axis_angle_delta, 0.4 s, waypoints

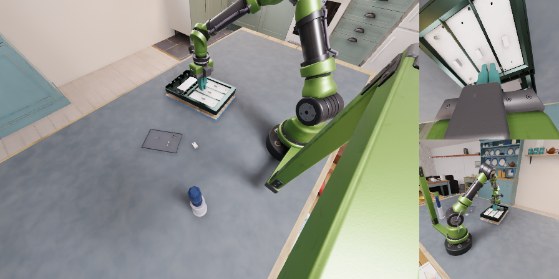R 456 20 71, 2 -1 -100, 12 99 -1, 6. Camera 27 448 533, 36 -41 -84, -75 -67 0

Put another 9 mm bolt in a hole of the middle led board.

position: 0.0 0.0 -0.6; rotation: 0.04 0.02 -1.00 0.1; gripper: 0.0
